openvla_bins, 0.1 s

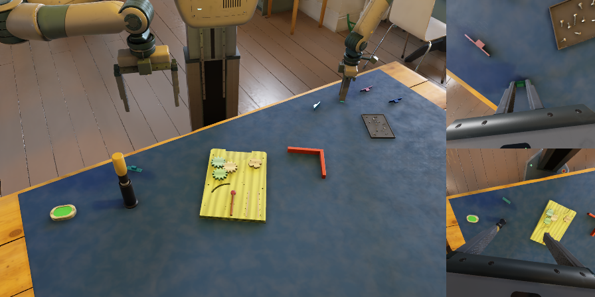R -202 -128 1037, 1 72 69, 99 -12 12, 128. L 530 -236 1623, 1 72 69, -19 68 -71, 28. Base. Camera 1736, 0 -72 -69

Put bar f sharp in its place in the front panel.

128 128 128 128 128 128 255 128 128 128 128 128 128 0 128 128 128
